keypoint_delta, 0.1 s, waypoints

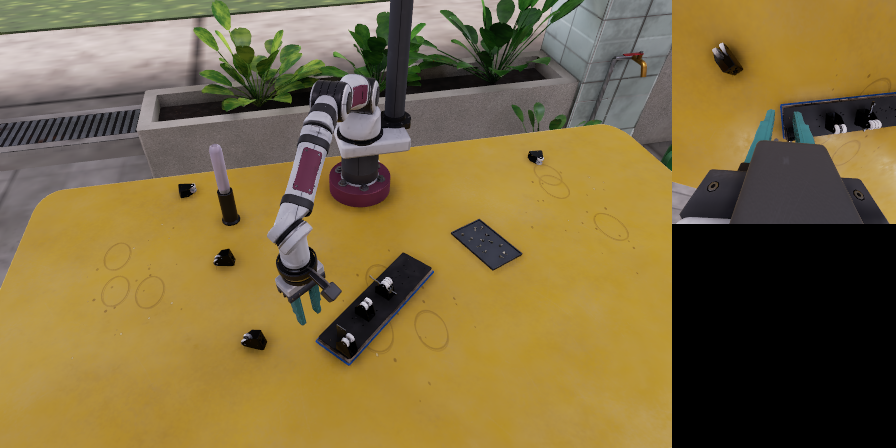R -70 768 578, 6 99 10, 75 -11 65, 27. Camera 860, -2 68 73, 100 2 0

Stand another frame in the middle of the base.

R398488526503503518543487509
